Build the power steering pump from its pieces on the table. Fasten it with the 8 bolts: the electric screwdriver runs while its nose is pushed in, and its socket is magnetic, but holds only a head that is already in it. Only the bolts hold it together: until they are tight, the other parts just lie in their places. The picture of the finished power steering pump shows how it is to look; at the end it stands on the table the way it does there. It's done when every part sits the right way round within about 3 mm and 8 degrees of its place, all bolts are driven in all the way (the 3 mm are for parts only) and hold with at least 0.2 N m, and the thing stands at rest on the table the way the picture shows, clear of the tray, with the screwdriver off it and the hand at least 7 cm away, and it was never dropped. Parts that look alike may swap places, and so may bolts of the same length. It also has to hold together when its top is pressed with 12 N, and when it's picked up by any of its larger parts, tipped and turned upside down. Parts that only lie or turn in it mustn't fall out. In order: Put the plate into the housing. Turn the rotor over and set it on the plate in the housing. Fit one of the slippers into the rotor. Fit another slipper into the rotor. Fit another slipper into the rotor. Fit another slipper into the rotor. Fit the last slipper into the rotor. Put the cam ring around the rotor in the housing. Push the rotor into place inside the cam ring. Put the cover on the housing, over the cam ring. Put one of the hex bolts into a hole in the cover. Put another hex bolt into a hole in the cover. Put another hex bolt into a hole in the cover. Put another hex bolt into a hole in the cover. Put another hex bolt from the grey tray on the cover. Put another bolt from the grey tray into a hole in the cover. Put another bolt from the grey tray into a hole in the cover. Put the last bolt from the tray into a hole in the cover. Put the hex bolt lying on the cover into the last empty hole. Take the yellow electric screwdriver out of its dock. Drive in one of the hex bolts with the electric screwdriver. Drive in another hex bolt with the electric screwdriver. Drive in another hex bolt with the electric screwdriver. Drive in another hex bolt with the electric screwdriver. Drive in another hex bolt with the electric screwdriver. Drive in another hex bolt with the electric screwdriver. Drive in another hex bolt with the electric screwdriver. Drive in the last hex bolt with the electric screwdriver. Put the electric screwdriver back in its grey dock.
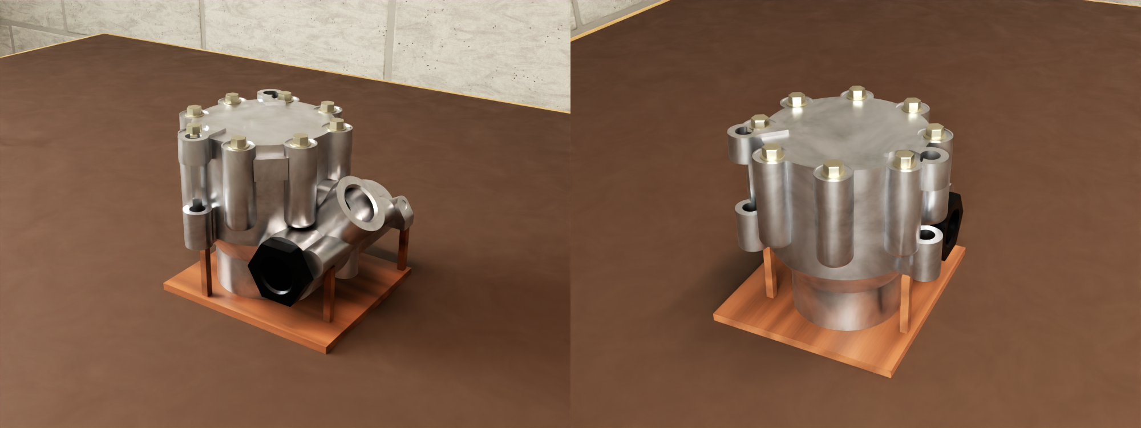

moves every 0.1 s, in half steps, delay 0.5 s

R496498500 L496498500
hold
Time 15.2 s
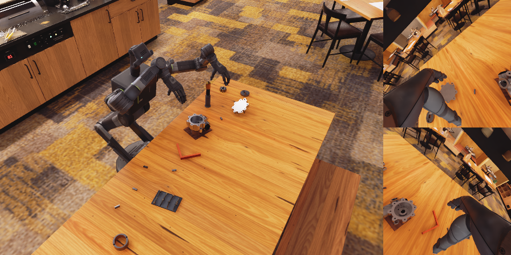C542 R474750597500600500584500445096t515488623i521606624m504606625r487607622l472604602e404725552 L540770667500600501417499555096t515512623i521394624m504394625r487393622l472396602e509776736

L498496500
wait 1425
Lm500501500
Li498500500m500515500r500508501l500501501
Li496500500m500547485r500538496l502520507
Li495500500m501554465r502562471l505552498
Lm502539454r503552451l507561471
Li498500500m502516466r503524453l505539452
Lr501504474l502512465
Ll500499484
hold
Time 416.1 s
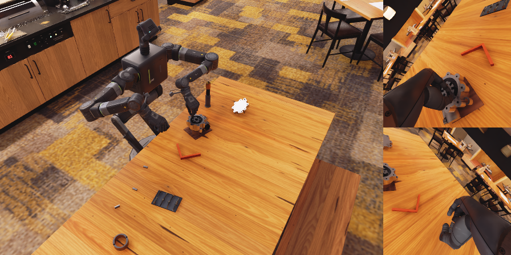C542 R452767542500600500597500477010t517529606i518566608m507543574r490540566l479539559e357745561 L493806623503600507439497579000t515464624i516443626m506455565r490458558l479459552e529750700

L502502504500498500500
L504498502498496500500
L502498504498492500500
L502498504498486498500
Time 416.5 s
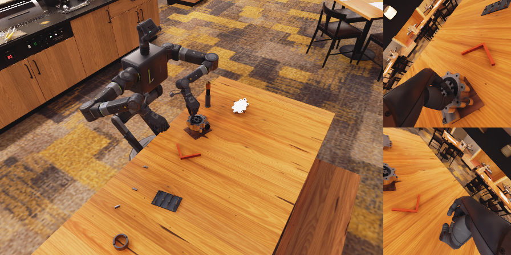C542 R452767542500600500597500477010t517529606i518566608m507543574r490540566l479539559e357745561 L494807623503600506438497579000t515464624i516443626m506455565r490458558l479459552e529751700

L500498504500480498500e493496480
L500498504500476498500t502493498
L500498504500476498500
L500498504500476498500
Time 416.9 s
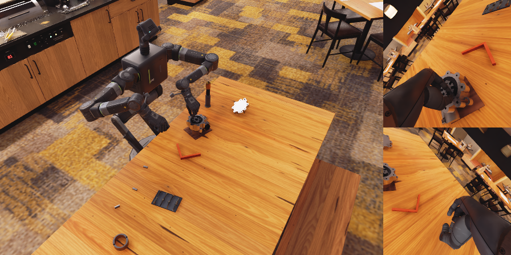C542 R452767542500600500597500477010t517529606i518566608m507543574r490540566l479539559e357745561 L495808623503600506436498577000t515464624i516443626m506455565r490458558l479459552e529751700

L502498502498476498500t501493498
L502498502498478498500
L502498502500480498500
L502498502500480498500
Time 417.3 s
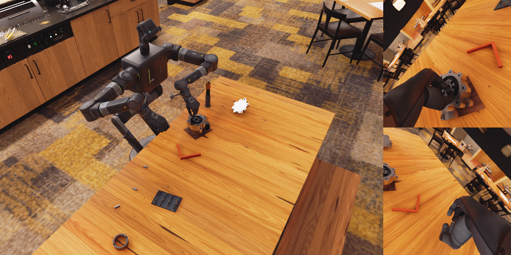C542 R452767542500600500597500477010t517529606i518566608m507543574r490540566l479539559e357745561 L494808623504600506426499567000t515464624i516443626m506455565r490458558l479459552e528751697

L502498500500482500500
L502500500500484500500
L502500502500490500500
hold
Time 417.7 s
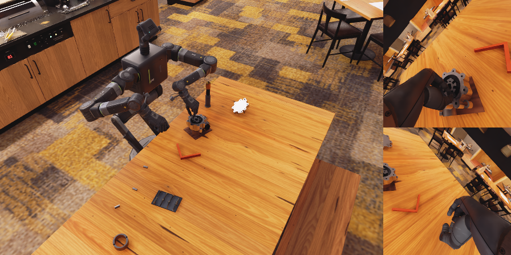C542 R452767542500600500597500477010t517529606i518566608m507543574r490540566l479539559e357745561 L495808623504600506417500555000t515464624i516443626m506455565r490458558l479459552e526753693

L500498502
Lt500493498
hold
hold
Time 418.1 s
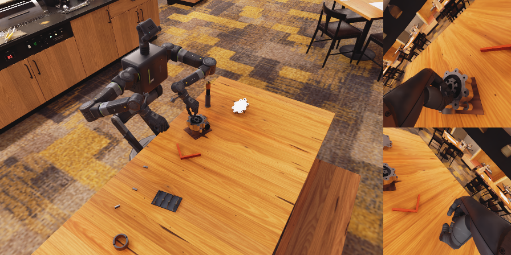C542 R452767542500600500597500477010t517529606i518566608m507543574r490540566l479539559e357745561 L495808623503600506411500546000t515464624i516443626m506455565r490458558l479459552e525754691

Lt501493498
hold
hold
hold
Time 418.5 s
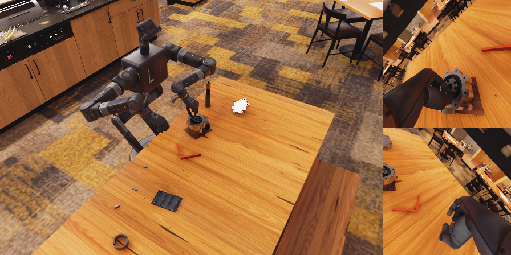C542 R452767542500600500597500477010t517529606i518566608m507543574r490540566l479539559e357745561 L495808623503600506411500546000t515464624i516443626m506455565r490458558l479459552e525754691

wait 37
L500498502500500496500
L502498500504498492500
L502500498505498488500
L504504498500498490500
L504508498498500494500e496496492
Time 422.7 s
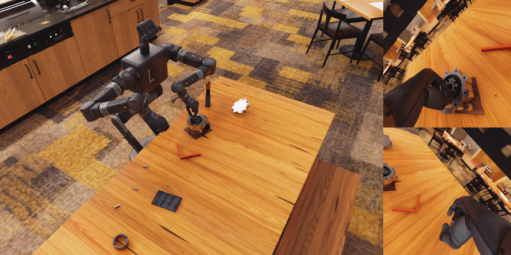C542 R452767542500600500597500477010t517529606i518566608m507543574r490540566l479539559e357745561 L495808623503600506411500546000t515464624i516443626m506455565r490458558l479459552e525754691

L506508502
L504506500
L504504500500500502500
L502504500502500504500t501493498i501506498
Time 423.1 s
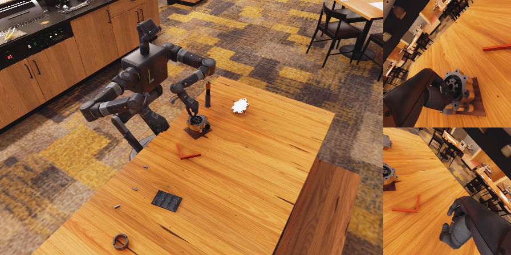C542 R452767542500600500597500477010t517529606i518566608m507543574r490540566l479539559e357745561 L496808622509599509411504545000t515464624i516443626m506455565r490458558l479459552e523754688

hold
hold
hold
hold
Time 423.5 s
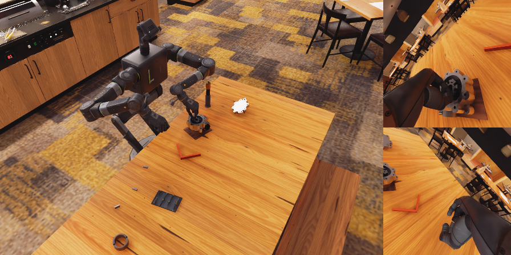C542 R452767542500600500597500477010t517529606i518566608m507543574r490540566l479539560e357745561 L497810622510599508411506545000t515463624i516445625m506455565r490458558l479459552e523754688

hold
hold
hold
hold
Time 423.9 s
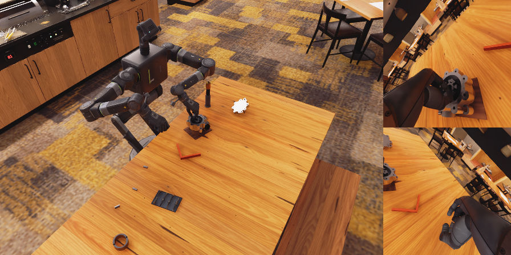C542 R452767542500600500597500477010t517529606i518566608m507543574r490540566l479539560e357745561 L497811622509599509411504545000t515463624i516445625m506455565r490458558l479459552e523754688

hold
hold
hold
hold
hold
hold
hold
hold
hold
hold
hold
Lt500493498
hold
hold
hold
hold
hold
hold
hold
hold
hold
Lt501494498
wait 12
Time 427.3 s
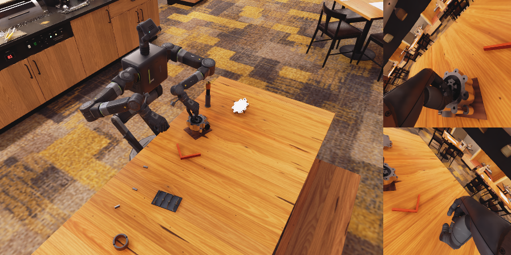C542 R452767542500600500597500477010t517529606i518566608m507543574r490540566l479539560e357745561 L497811622509599509411504545000t515463624i516445625m506455565r490458558l479459552e523754688

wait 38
Lt502494498
hold
hold
Lt500497499i500503499
Lt499500500i500499500
L500494502t500501500
L500488500t500502500i500498500
L500482500t500502500i500498500
L498476502t500504500i500496500
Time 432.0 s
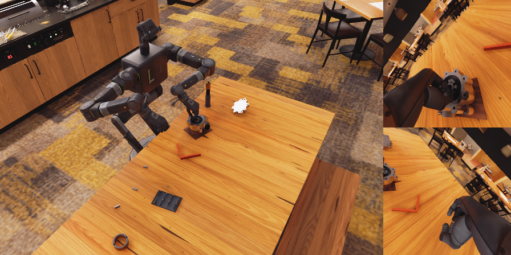C542 R452767542500600500597500477010t517529606i518566608m507543574r490540566l479539560e357745561 L497811622509599509411504545000t516463624i516445625m506455565r490458558l479459552e523754688

L498470504t500505500i499494500m500501504r500501504l500501503
L500464502m500500506r500501505l500501505
L502472502m500499504r500501506l500501505
Lm500499503r500501504l500501504
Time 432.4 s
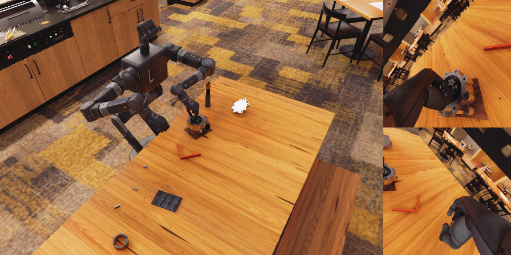C542 R452767542500600500597500477010t517529606i518566608m507543574r490540566l479539560e357745561 L497809621509599509411504545001t515465624i516442625m506455565r490458558l479459552e523753688

L500496502m500500502r500501503
Lm500500502l500500502
Lm500500502r500500501l500500501
hold
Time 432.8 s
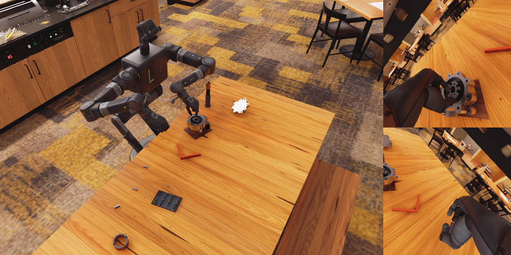C542 R452767542500600500597500477010t517529606i518566608m507543574r490540566l479539560e357745561 L497804621509599509411504545009t515470624i515436625m506456570r490459562l479460556e524750688

Lm500501501
Lm500501501 B500499500
B499494500
B498486500
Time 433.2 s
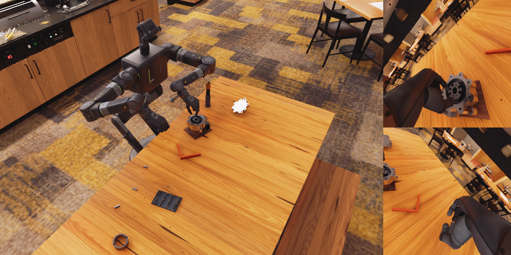C542 R452767542500600500597500477010t517529606i518566608m507543574r490540566l479539560e357745561 L497803621509599509411504545010t515470624i515436626m506455573r490460566l479461559e524750688

B497478500
B496471500
B495464500
B495458500
B494452500
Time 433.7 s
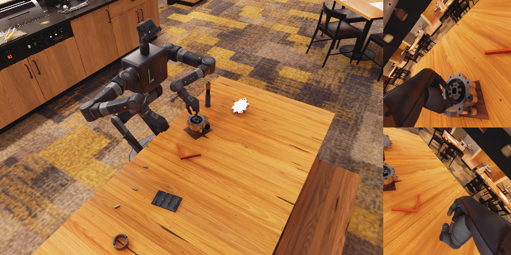C542 R451767541500600500597500477010t517529606i518566608m507543574r490540566l479539560e355745559 L496803620508599508411504545009t515470624i515436626m506456574r490460566l479461560e522750686

R500498502 B493447500
B493443500
B492441500
B492439500
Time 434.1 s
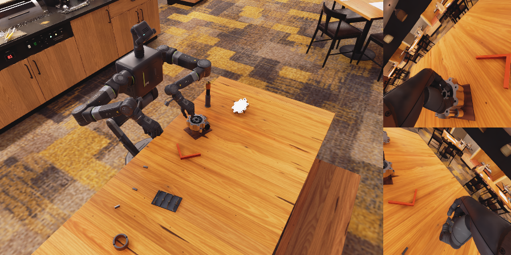C542 R441767529500600500597500477010t517529606i518566608m507543574r490540566l479539560e345745548 L486803609509599509411504545009t515470624i515436626m506456574r490460566l479461560e512750675

B492438500
B492439500
B492440500
B492442500
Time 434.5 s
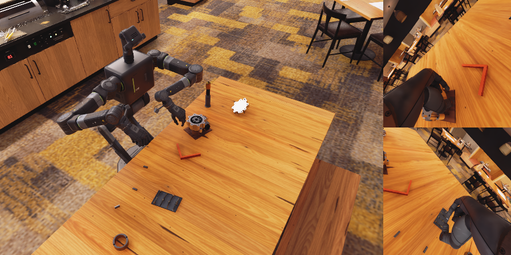C542 R426767511500600500597500477010t517529606i518566608m507543574r490540566l479539560e330745530 L470803590509599509411504545009t515470624i515436626m506456574r490460566l479461560e497750657

B493445500
B493450500
B494455500
B495460500
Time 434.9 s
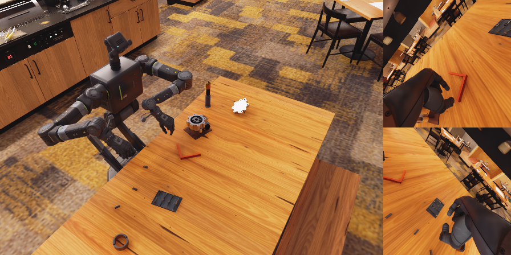C542 R409767492500600500597500477010t517529606i518566608m507543574r490540566l479539560e314745511 L454803571509599509411504545009t515470624i515436626m506456574r490460566l479461560e481750638

B496467500
B497474500
B498482500
B499490500
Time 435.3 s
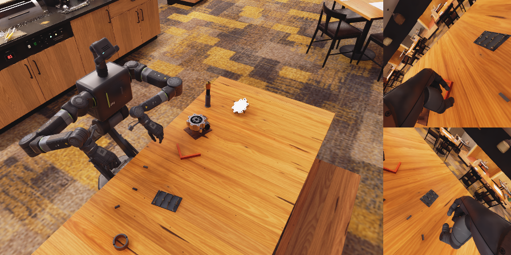C542 R395767475501600500597500477010t517529606i518566608m507543574r490540566l479539560e300745494 L439803555509599509411504545009t515470624i515436626m506456574r490460566l479461560e467750622

hold
hold
hold
hold
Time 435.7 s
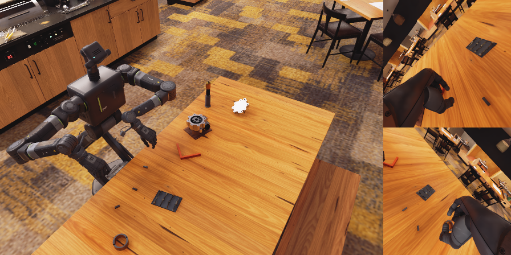C542 R387767466501600500597499477010t517529606i518566608m507543574r490540566l479539560e292745485 L432803546509599509411504545009t515470624i515436626m506456574r490460566l479461560e459750613

hold
hold
hold
hold
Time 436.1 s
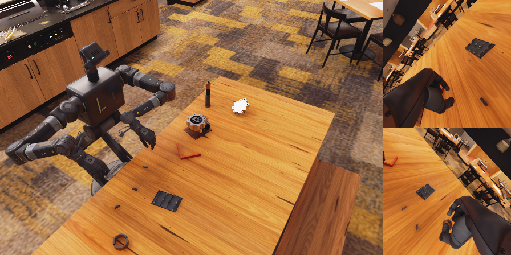C542 R387767467500600500597500477010t517529606i518566608m507543574r490540566l479539560e292745484 L432803546509599509411504545009t515470624i515436626m506456574r490460566l479461560e459750612

hold
hold
hold
hold
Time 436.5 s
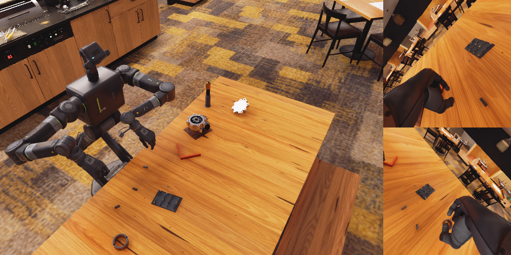C542 R387767466501600500597500477010t517529606i518566608m507543574r490540566l479539560e292745485 L432803545509599509411504545009t515470624i515436626m506456574r490460566l479461560e459750612

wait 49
R500508504500504500500
R500532504500514500500
R502558506500524500500
R504578506500532500500
R506590506500538500500
R504598506498540500500
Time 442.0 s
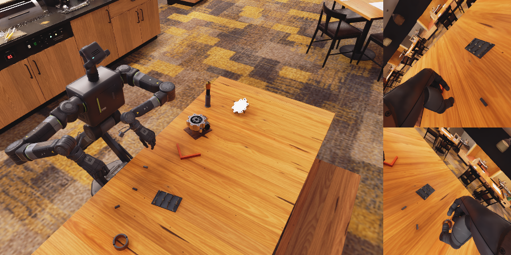C542 R387767466501600500597499477010t517529606i518566608m507543574r490540566l479539560e291745485 L432803545509599509411504545009t515470624i515436626m506456574r490460566l479461560e459750612

R506600508498542500500
R506602508498542500500
R508600506500542500500
R506602504500542500500
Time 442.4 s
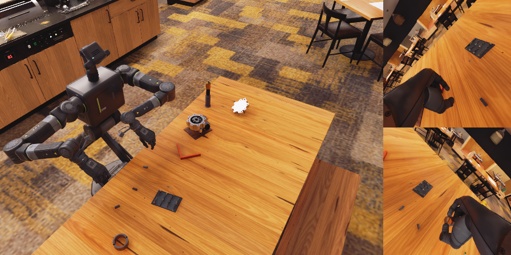C542 R388779467500600500592500461010t517529606i518566608m507543574r490540566l479539560e289745486 L432803545509599509411504545009t515470624i515436626m506456574r490460566l479461560e459750612

R506604504498542500500
R504604506498540500500
R506602506498536500500
R504594504500526500500
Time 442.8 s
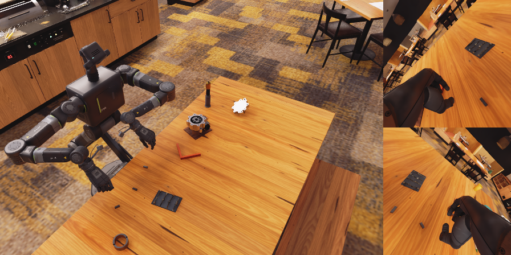C542 R389800467500600500577500437010t517529606i518566608m507543574r490540566l479539560e291749485 L432803545509599509411504545009t515470624i515436626m506456574r490460566l479461560e459750612

R504578502498514500500e524534499
R500560502
R500540502
R500520502500500500500
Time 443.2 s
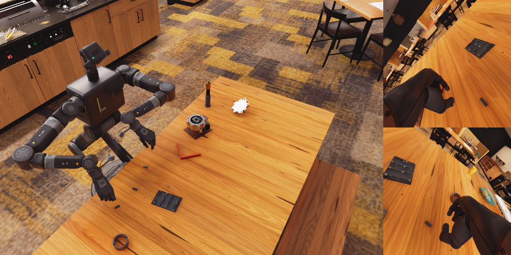C542 R390820468500600500557500418010t517529606i518566608m507543574r490540566l479539560e298759483 L432803545509599509411504545009t515470624i515436626m506456574r490460566l479461560e459750612

hold
hold
hold
hold
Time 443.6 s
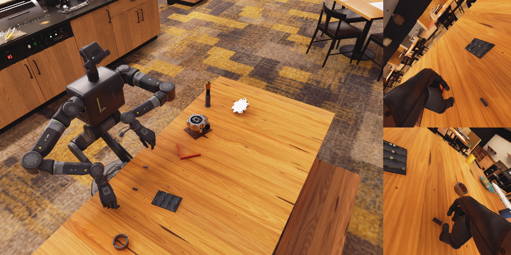C542 R390836468500600499550500413010t517529606i518566608m507543574r490540566l479539560e302764483 L432803545509599509411504545009t515470624i515436626m506456574r490460566l479461560e458750612

hold
hold
hold
hold
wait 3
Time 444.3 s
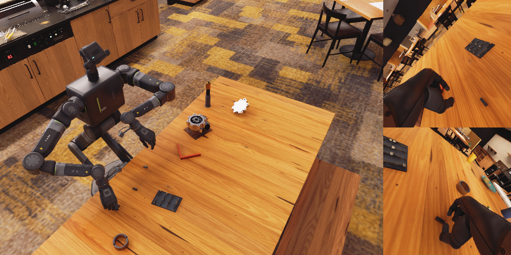C542 R390837468500600500550500413010t517529606i518566608m507543574r490540566l479539560e302765484 L432803545509599509411504545009t515470624i515436626m506456574r490460566l479461560e458750612

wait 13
R500500502
R500510502
R500520502
R500522504
R500518504
R500516504
R500512502
hold
hold
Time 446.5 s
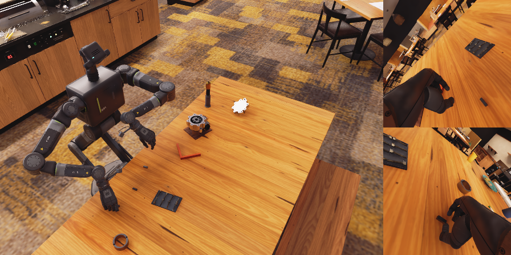C542 R390841468500600500550500413010t517529606i518566608m507543574r490540566l479539560e303766484 L432803545509599509411504545009t515470624i515436626m506456574r490460566l479461560e458750612

R500498502t500501500i500498499
Rt500505500i500495500
hold
Ri501495500
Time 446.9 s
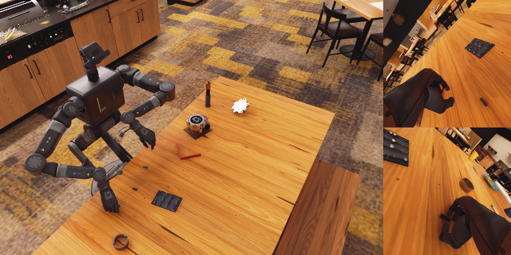C542 R390843468500600500550500413010t517529606i518566608m507543574r490540566l479539560e303768484 L432803545509599509411504545009t515470624i515436626m506456574r490460566l479461560e458750612

Ri501495500
Rt500501500i501495500
Rt500502500i500495500
Rt500503500i500495500
Rt500499499i500499499
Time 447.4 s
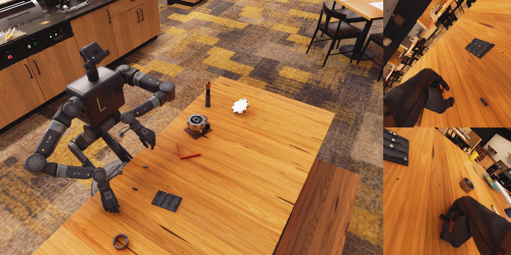C542 R390844468500600500550500413004t518533606i518561608m507543574r490540566l479539560e303768484 L432803545509599509411504545009t515470624i515436626m506456574r490460566l479461560e458750612

Rt501502498i501498498m500500499r500501499l500500499
Rt501504497i501496496m500500497r500500497l500500497
Rt501506498i501495497
Ri501494497m500500497r500500497l501500497
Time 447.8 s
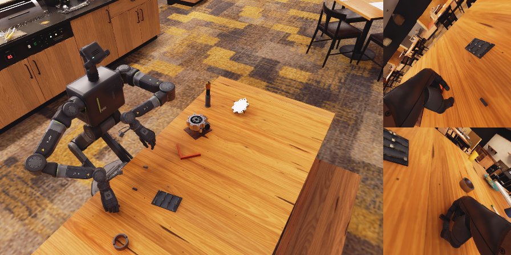C542 R390843468500600500550500413000t517535606i519556608m507543574r490540566l479539560e303768484 L432803545509599509411504545009t515470624i515436626m506456574r490460566l479461560e458750612

Rm500500497r500500497
Rt500506498m500500497l501501498
Rm500500497r500501497l500500498
Rm500500497l500500498
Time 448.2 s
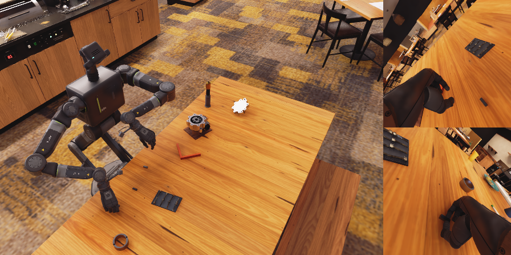C542 R390844468500600500550500413000t518535605i519555607m507543572r490540564l479539558e303768484 L432803545509599509411504545009t515470624i515436626m506456574r490460566l479461560e458750612

Rm500500497r500501497l500500498
Rm500500497l500501498
Rm500501498r500501498
Rm500501498l500501499
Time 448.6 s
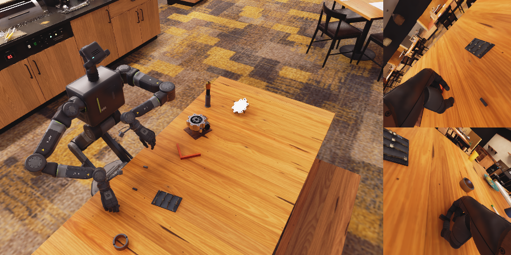C542 R390844468500600500550500413000t518535606i519555608m507543568r490540561l480539555e303768484 L432803545509599509411504545009t515470624i515436626m506456574r490460566l479461560e458750612

Rm500501499r500501499
Rm500501499r500501499l500501499
hold
Rl500501500
